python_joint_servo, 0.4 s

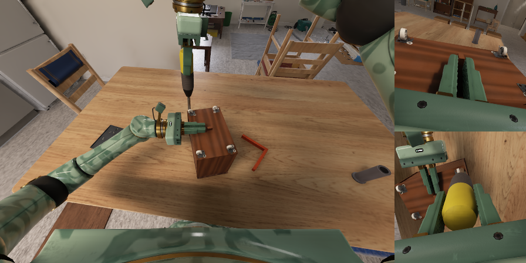R joints 121 2 -95 63 -102 113 -74, 527 32 369, -1 10 -100, 99 13 0, 37. L joints 39 34 -50 104 -69 45 -89, 440 -16 194, 5 -100 -3, -100 -5 0, 9. Torso joints 297. Base. Head 0 54. Camera 155 0 563, 59 0 -81, 0 -100 0
right.servo_j([2.116, 0.035, -1.659, 1.092, -1.784, 1.971, -1.285])
right.gripper.move(0.037)
left.servo_j([0.674, 0.591, -0.878, 1.807, -1.205, 0.788, -1.552])
left.gripper.move(0.009)
torso.move(0.297)
base.move(0.000, 0.000, 0.000)
head.move(0.000, 0.941)

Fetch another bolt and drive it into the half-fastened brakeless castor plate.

right.servo_j([2.112, 0.033, -1.661, 1.090, -1.786, 1.969, -1.285])
right.gripper.move(0.000)
left.gripper.move(0.010)
head.move(0.000, 0.939)
